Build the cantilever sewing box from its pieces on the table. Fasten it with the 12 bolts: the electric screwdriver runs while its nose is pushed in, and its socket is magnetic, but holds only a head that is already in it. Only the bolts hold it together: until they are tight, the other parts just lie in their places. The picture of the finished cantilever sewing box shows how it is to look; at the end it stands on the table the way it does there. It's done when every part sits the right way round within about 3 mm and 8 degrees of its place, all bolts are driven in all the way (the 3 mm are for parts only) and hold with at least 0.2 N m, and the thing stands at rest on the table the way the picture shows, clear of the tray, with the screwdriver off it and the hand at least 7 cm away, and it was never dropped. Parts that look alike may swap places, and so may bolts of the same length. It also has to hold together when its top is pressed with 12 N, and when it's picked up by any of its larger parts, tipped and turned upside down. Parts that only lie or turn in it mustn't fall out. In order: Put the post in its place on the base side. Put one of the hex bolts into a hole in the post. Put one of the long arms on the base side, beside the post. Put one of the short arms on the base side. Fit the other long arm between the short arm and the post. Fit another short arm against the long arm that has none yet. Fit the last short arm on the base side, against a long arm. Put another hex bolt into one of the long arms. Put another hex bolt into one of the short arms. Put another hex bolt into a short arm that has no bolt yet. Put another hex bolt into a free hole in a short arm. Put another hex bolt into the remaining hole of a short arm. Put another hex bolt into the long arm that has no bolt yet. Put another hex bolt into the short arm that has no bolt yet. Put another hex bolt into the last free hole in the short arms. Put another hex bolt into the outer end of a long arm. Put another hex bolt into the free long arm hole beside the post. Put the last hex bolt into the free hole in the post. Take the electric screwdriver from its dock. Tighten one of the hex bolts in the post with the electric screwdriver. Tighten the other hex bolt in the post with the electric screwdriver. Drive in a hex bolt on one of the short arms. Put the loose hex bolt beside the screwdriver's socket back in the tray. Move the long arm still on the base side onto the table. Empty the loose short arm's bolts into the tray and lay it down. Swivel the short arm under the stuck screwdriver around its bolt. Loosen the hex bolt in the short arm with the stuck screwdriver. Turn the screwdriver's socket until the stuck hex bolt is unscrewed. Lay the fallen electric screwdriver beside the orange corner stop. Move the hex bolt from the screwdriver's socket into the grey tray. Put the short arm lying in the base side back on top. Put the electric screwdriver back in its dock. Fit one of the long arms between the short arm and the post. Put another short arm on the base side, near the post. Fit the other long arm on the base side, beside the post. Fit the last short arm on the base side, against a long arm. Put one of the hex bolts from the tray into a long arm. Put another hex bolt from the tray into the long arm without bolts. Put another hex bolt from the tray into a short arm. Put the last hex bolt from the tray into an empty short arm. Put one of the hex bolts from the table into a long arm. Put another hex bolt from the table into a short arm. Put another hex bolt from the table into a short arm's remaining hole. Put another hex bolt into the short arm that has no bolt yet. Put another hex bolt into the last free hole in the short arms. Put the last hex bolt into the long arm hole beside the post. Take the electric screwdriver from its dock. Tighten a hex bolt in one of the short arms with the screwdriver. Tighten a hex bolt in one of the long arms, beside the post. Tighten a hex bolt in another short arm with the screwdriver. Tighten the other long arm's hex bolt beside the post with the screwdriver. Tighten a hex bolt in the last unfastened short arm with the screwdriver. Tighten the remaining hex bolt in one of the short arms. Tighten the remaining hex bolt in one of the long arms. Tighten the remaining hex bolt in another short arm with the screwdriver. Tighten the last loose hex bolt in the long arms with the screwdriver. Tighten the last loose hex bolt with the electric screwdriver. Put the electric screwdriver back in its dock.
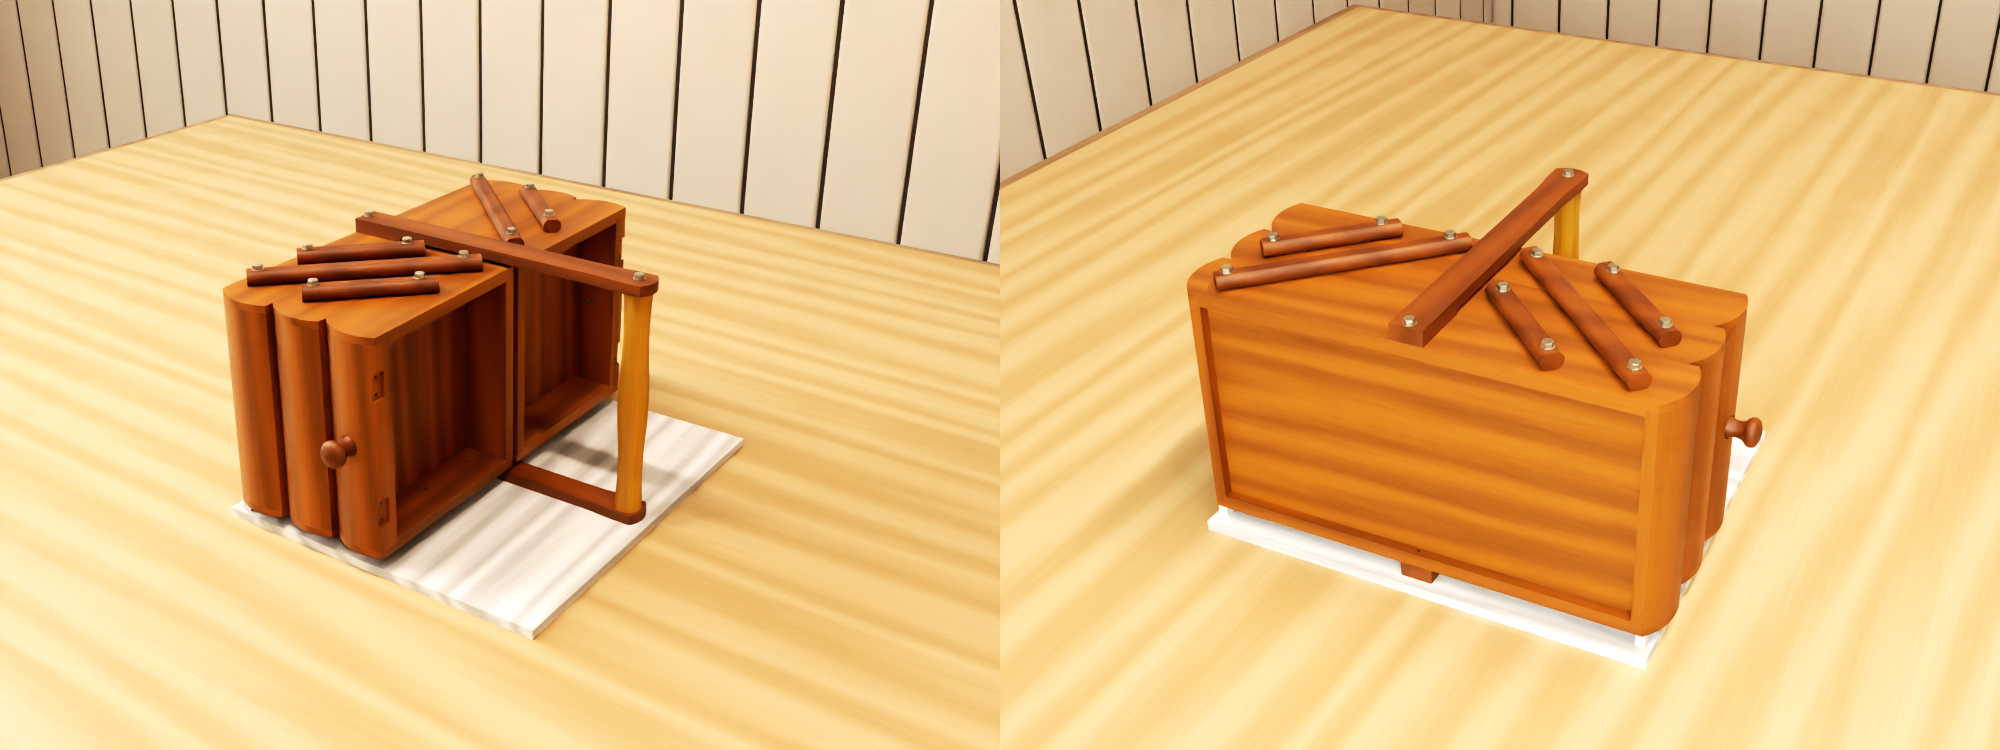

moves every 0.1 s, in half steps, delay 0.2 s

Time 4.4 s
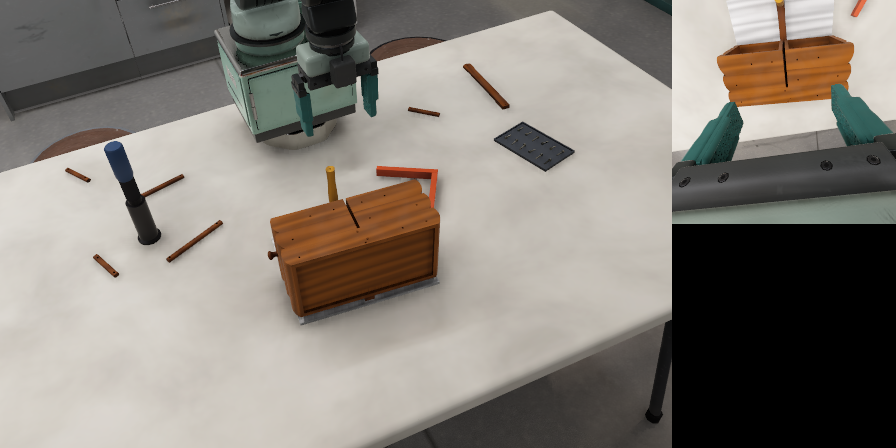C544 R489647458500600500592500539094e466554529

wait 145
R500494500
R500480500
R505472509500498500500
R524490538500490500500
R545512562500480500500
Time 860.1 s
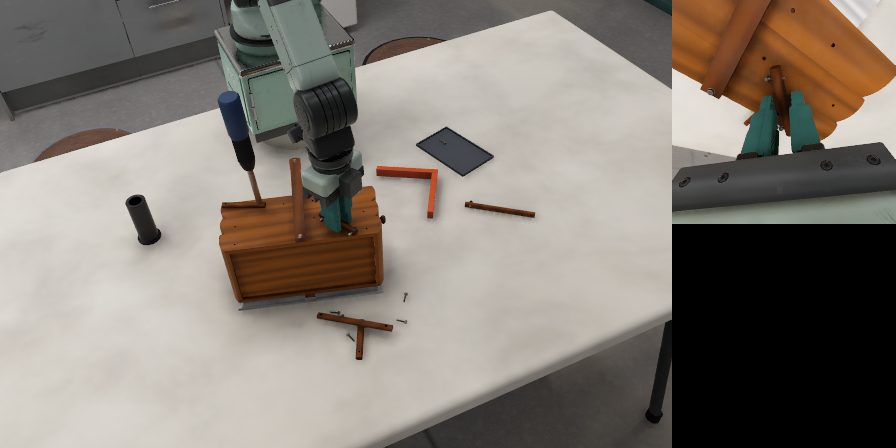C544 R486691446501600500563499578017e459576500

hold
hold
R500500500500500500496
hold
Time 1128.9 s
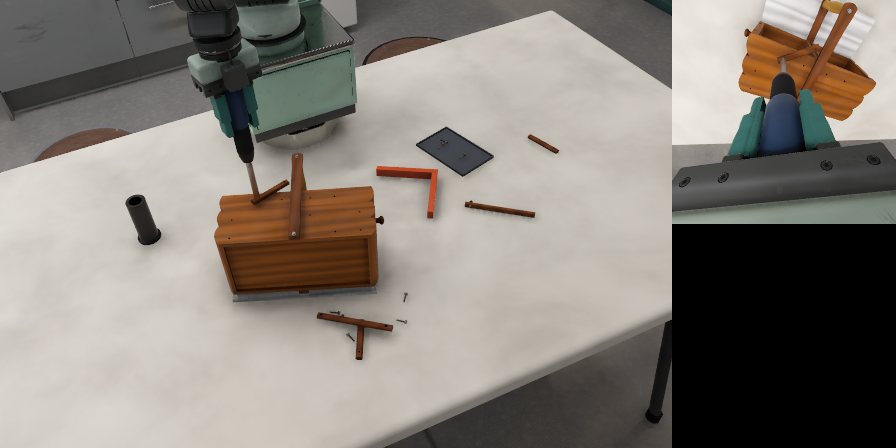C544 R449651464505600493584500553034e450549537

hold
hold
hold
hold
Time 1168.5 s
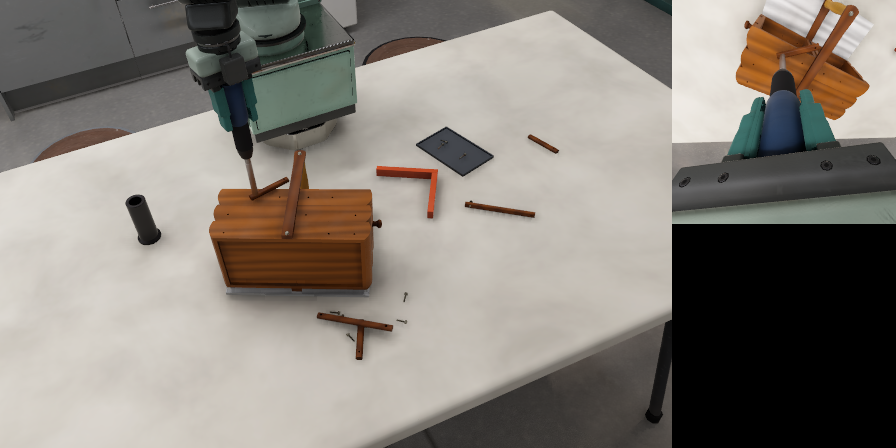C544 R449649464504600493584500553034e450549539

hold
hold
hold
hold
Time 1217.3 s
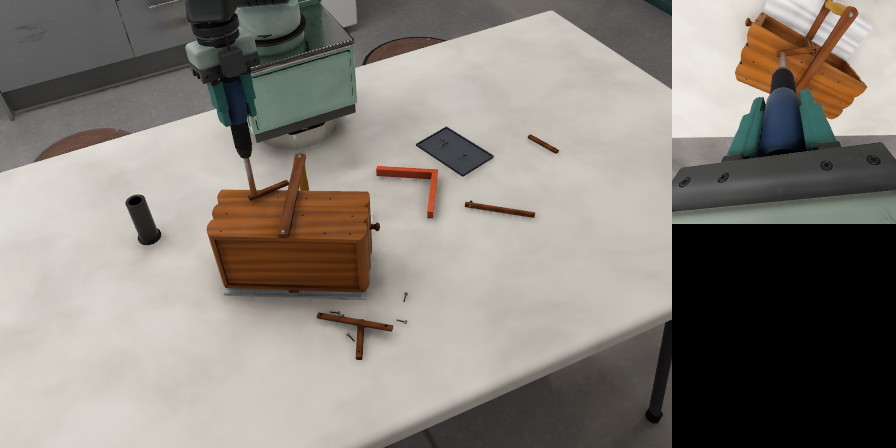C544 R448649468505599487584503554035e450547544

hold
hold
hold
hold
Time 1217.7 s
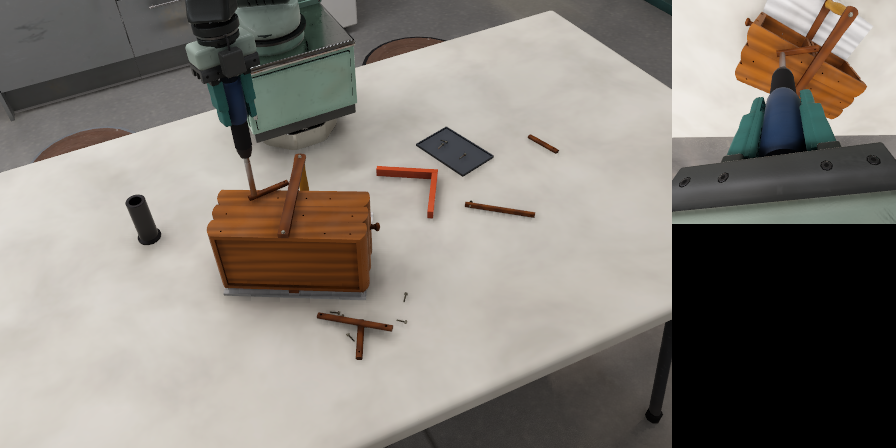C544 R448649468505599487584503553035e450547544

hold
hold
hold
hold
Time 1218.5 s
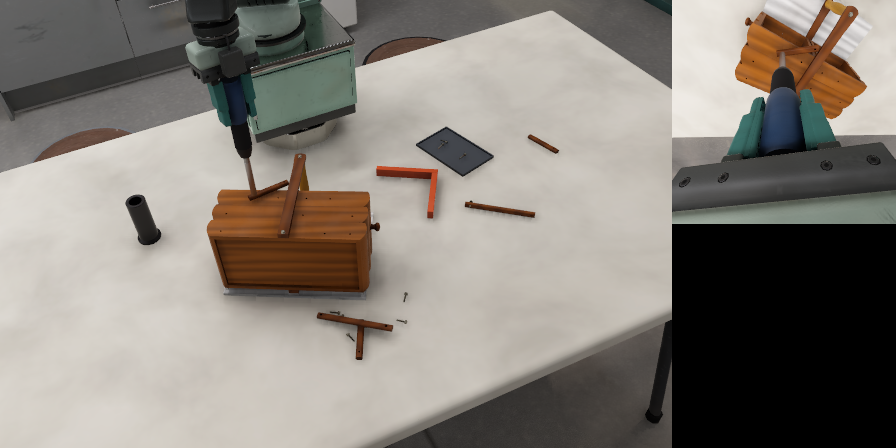C544 R448649468505599487584503554035e450547544

hold
hold
hold
hold
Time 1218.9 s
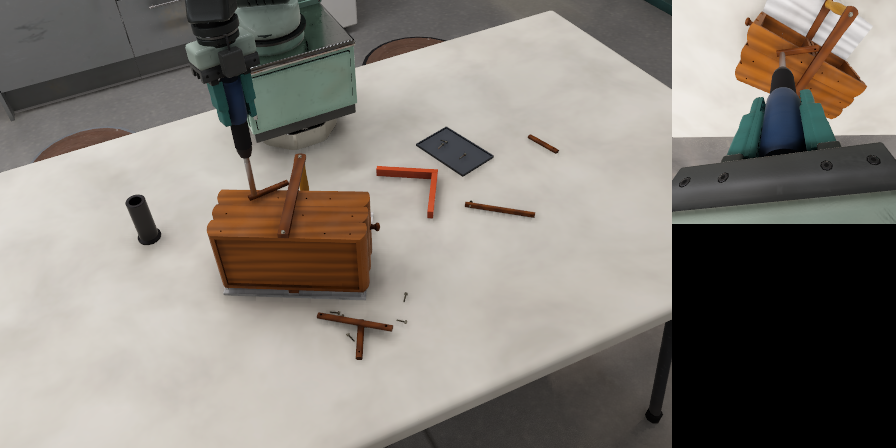C544 R448649468505599487584503553035e450547544

hold
hold
hold
hold
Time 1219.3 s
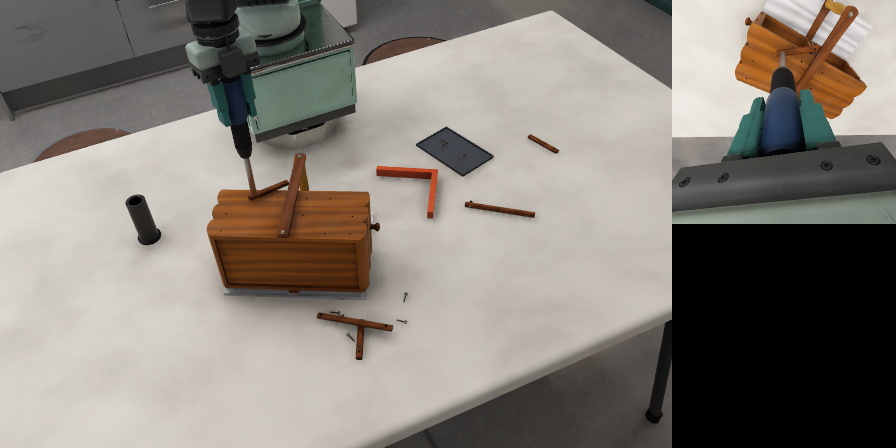C544 R448649468505599487584503553035e450547544

hold
hold
hold
hold
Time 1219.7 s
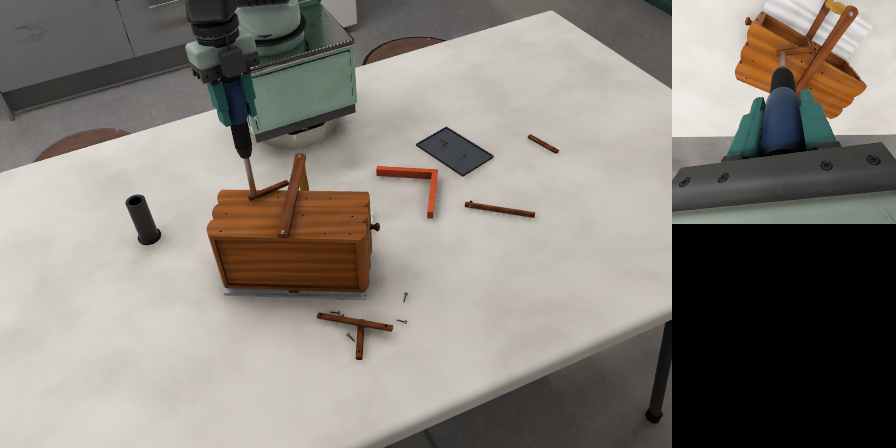C544 R448649468505599487584503553035e450547544

hold
hold
hold
hold
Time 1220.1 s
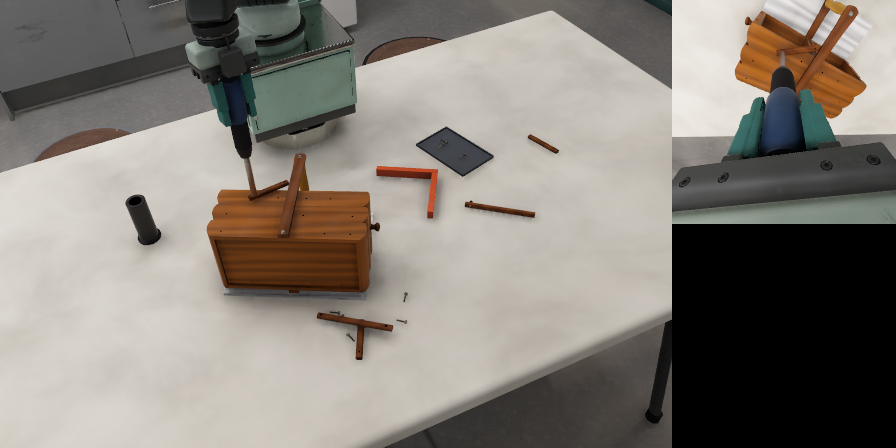C544 R448649468505599487584503553035e450547544

hold
hold
hold
hold
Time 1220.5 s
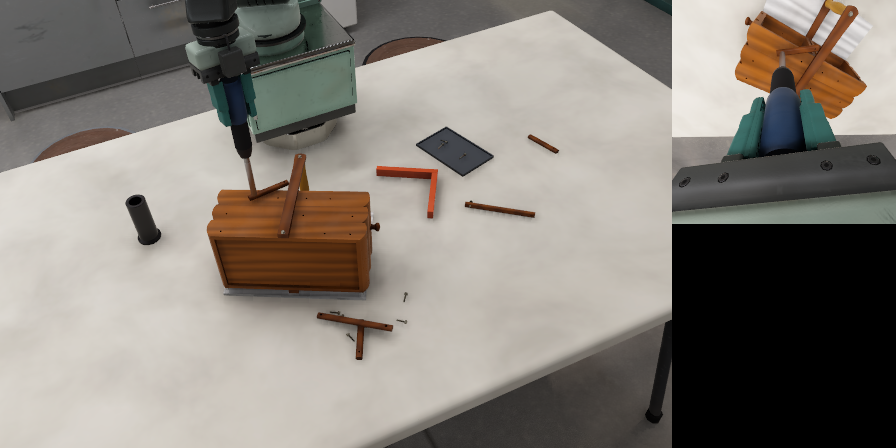C544 R448649468505599487584503553035e450547544

hold
hold
hold
hold
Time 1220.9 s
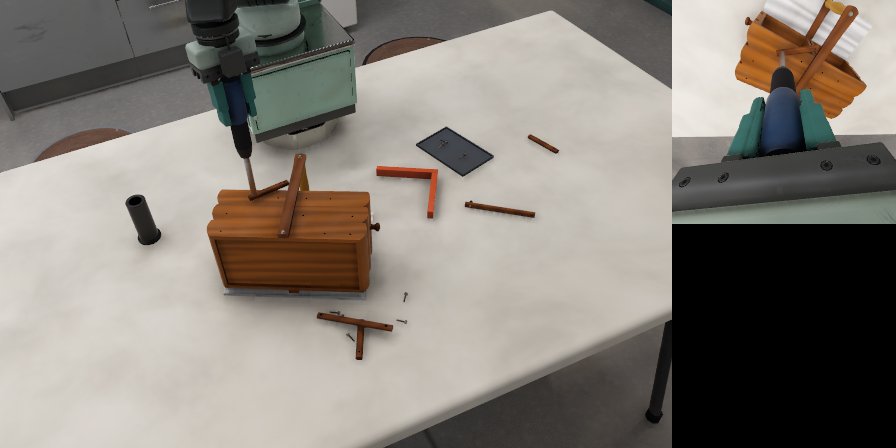C544 R448649468505599487584503553035e450547544

hold
hold
hold
hold
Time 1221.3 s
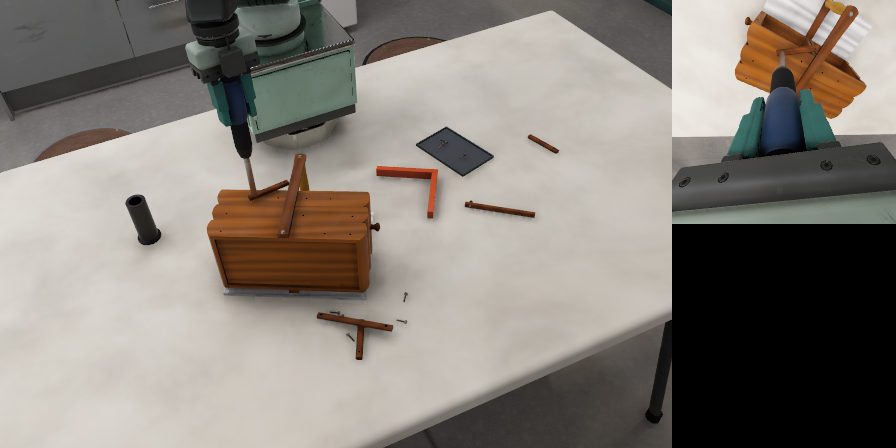C544 R448649468505599487584503553035e450547544

hold
hold
hold
hold
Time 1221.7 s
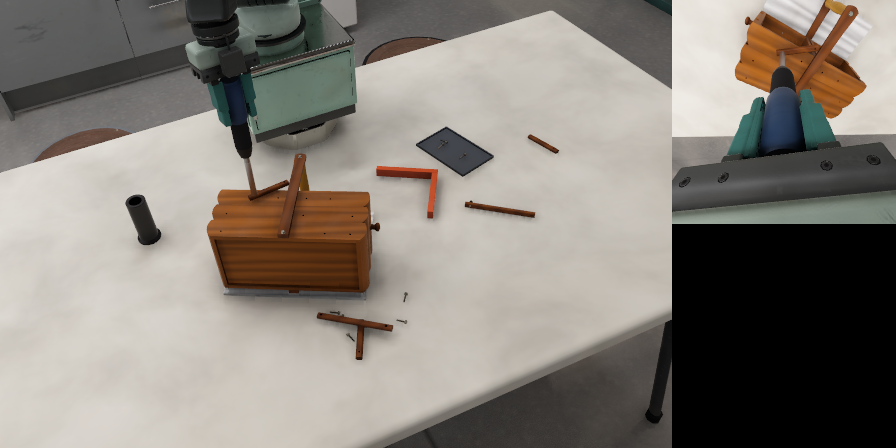C544 R449649468505599487584503554035e450547544

hold
hold
hold
hold
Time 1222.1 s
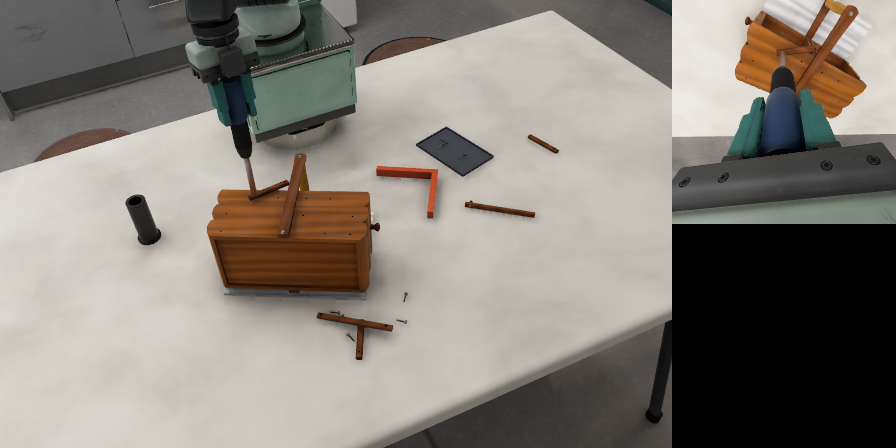C544 R449649468505599487584503553035e450547544

hold
hold
hold
hold
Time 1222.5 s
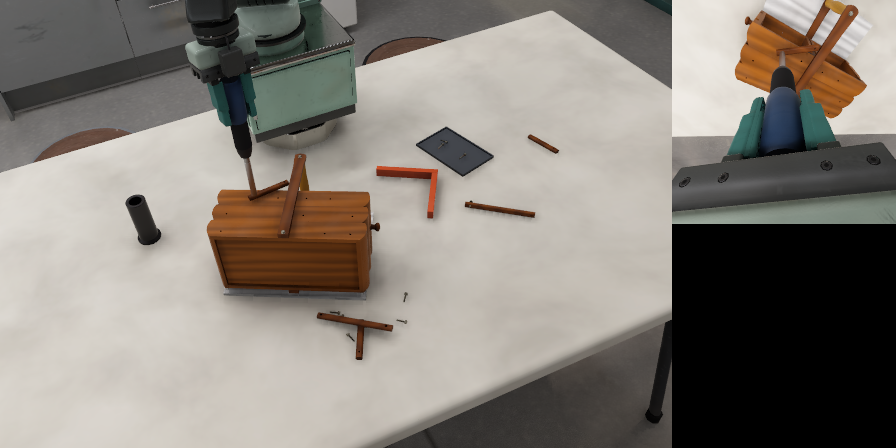C544 R449649468505599487584503553035e450547544

hold
hold
hold
hold
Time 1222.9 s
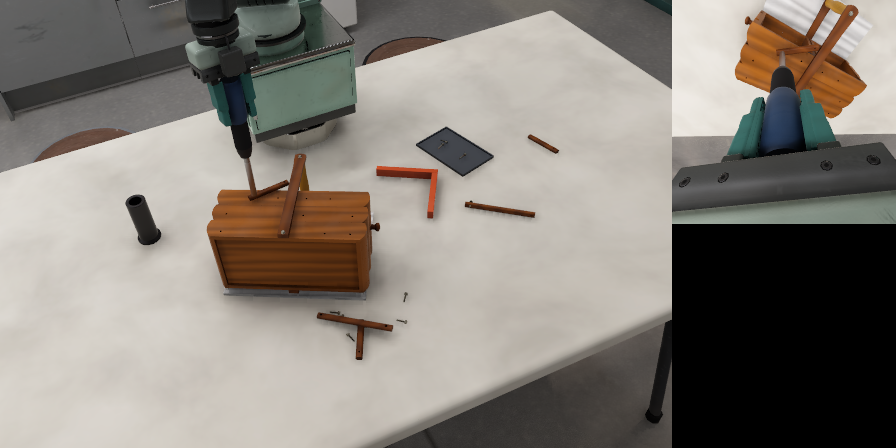C544 R449649468505599487584503554035e450547544

hold
hold
hold
hold
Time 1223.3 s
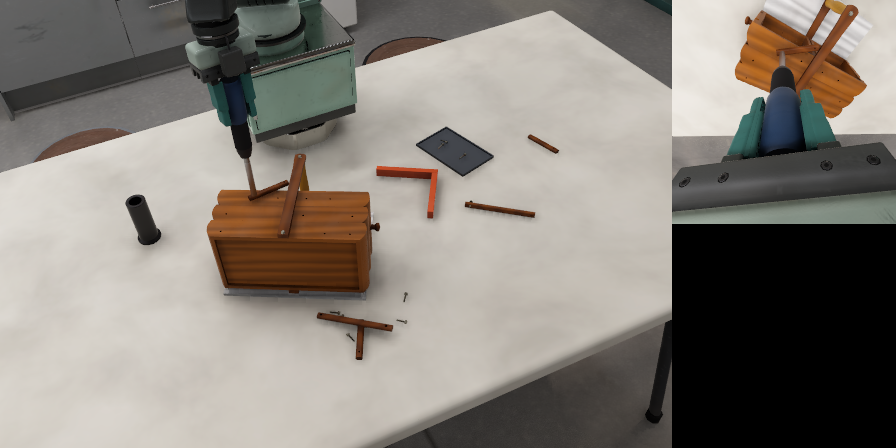C544 R449649468505599487584503553035e450547544

hold
hold
hold
hold
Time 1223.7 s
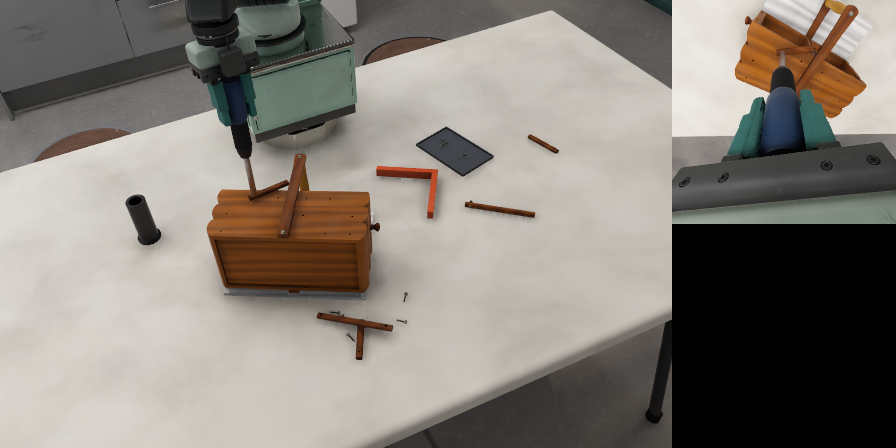C544 R449649468505599487584503553035e450547544

hold
hold
hold
hold
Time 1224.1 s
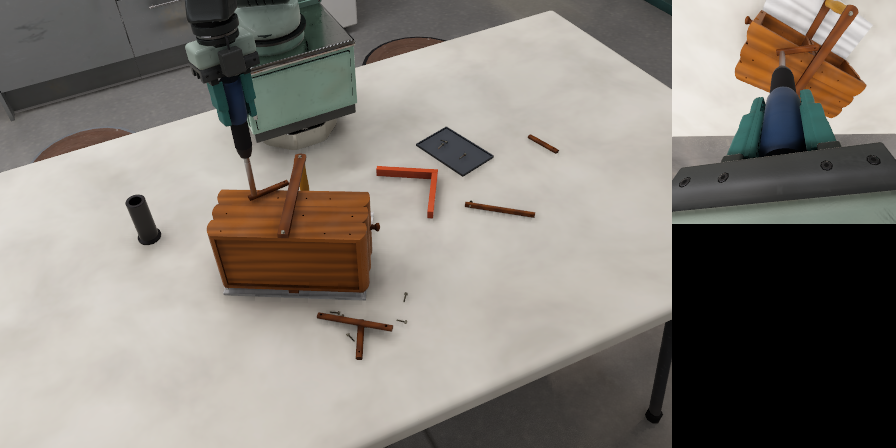C544 R449649468506599487584503554035e450547544

hold
hold
hold
hold
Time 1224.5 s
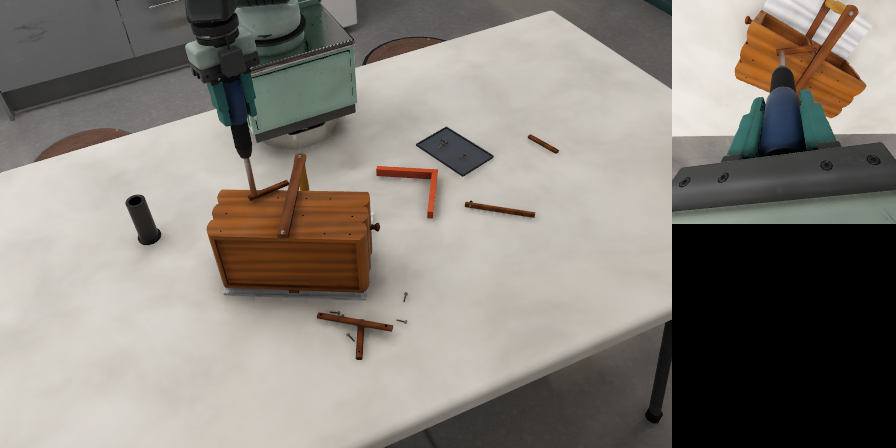C544 R449649468506599486584503553035e450547544

hold
hold
hold
hold
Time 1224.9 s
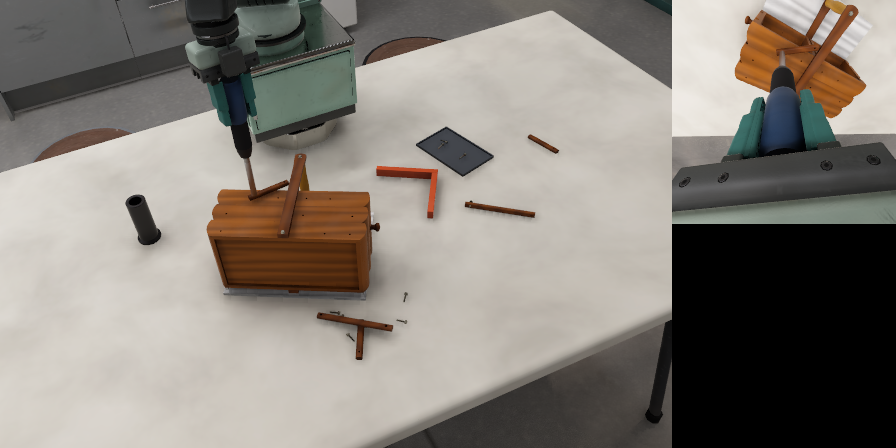C544 R449649468505599487584503553035e450547544

hold
hold
hold
hold
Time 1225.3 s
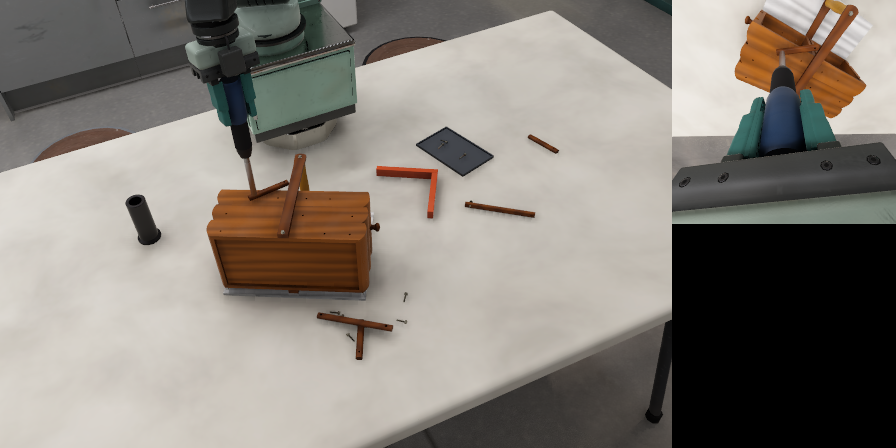C544 R449649468505599486584503553035e450547544

hold
hold
hold
R501500499
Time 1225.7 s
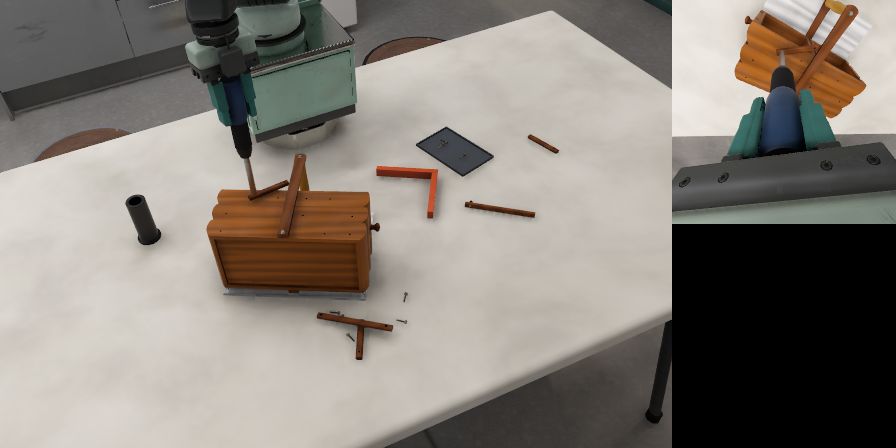C544 R448649468505599487584503553035e450547544

hold
hold
R501500501
hold
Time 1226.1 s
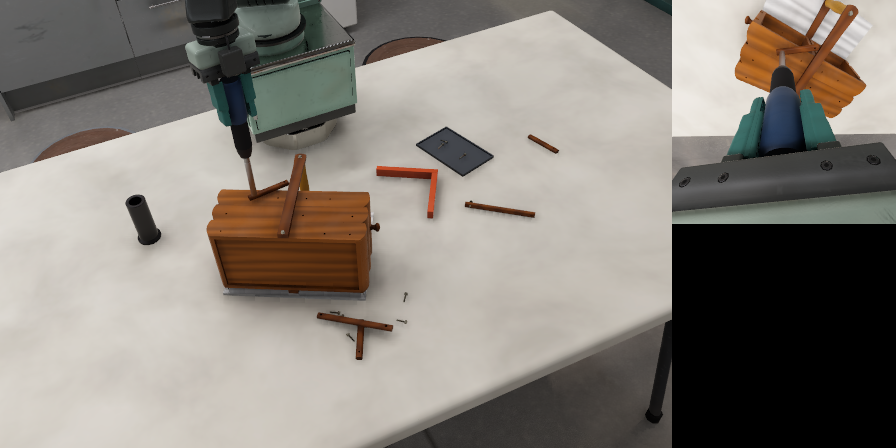C544 R449649468505599487584503553035e450547544

R500500500
hold
hold
hold
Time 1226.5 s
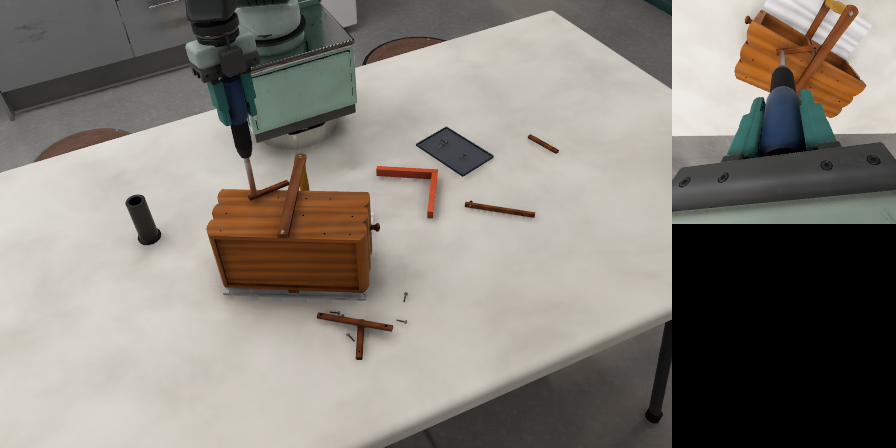C544 R449649468506599487584503554035e450547544

hold
hold
hold
hold
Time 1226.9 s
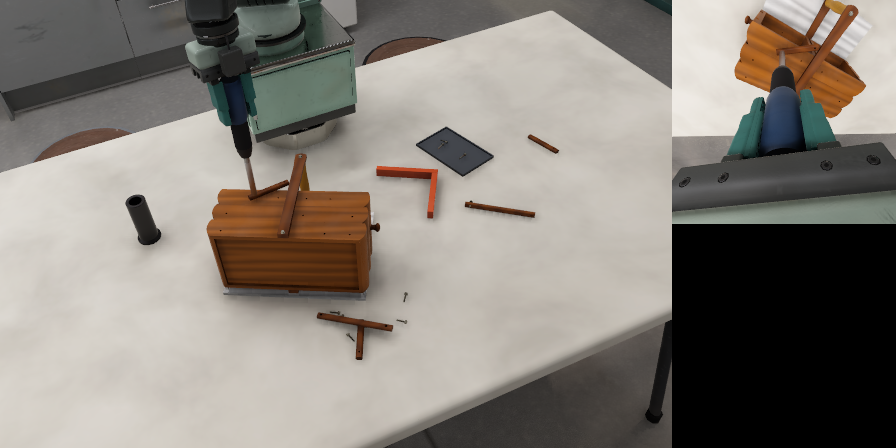C544 R449649468506599487584503554035e450547544

hold
hold
hold
hold
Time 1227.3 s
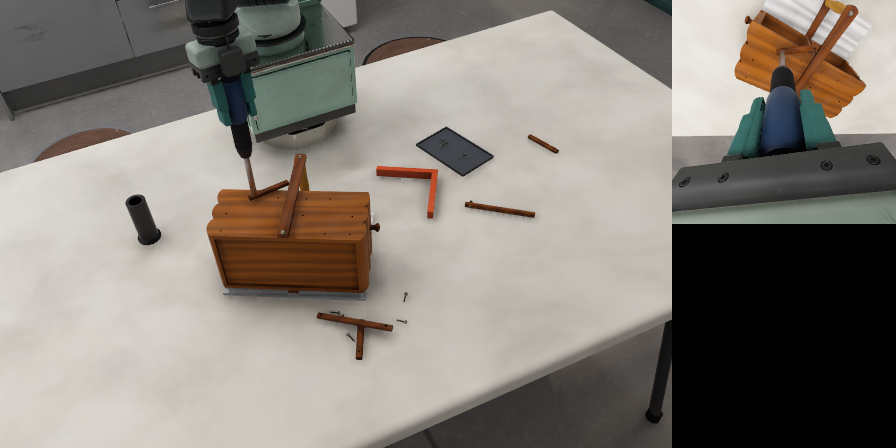C544 R449649468506599486584503553035e450547544

hold
hold
hold
hold
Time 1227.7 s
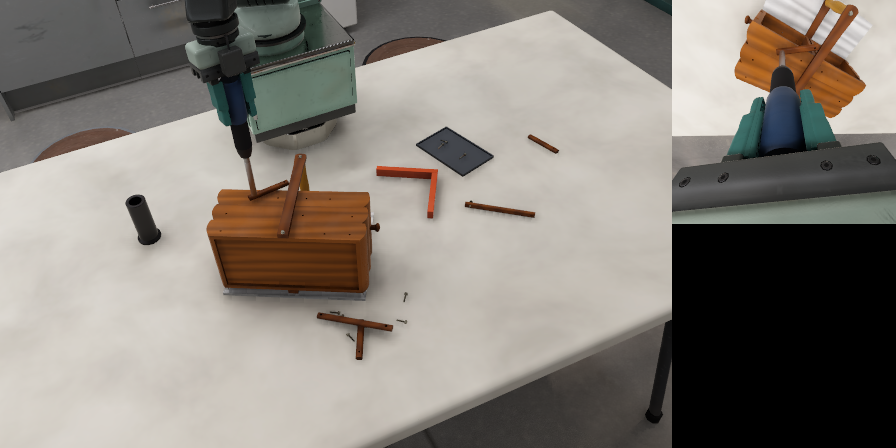C544 R449649468506599486584503553035e450547544

R500500500
hold
hold
hold
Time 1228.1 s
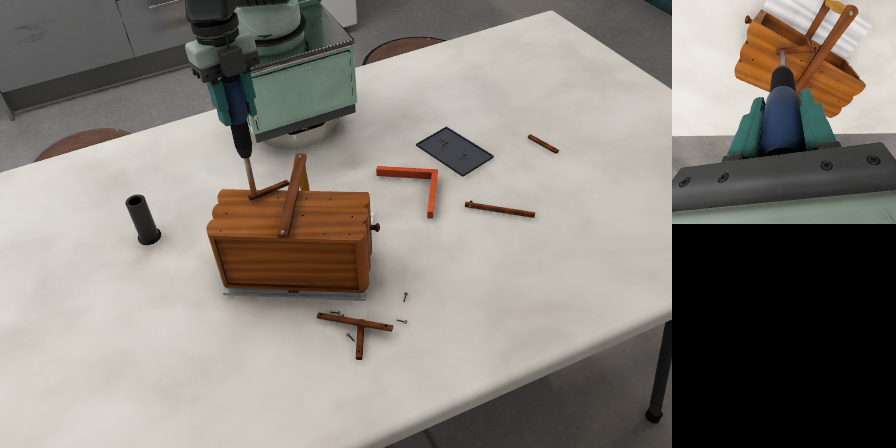C544 R449649468506599486584503553035e450547544

hold
hold
hold
hold
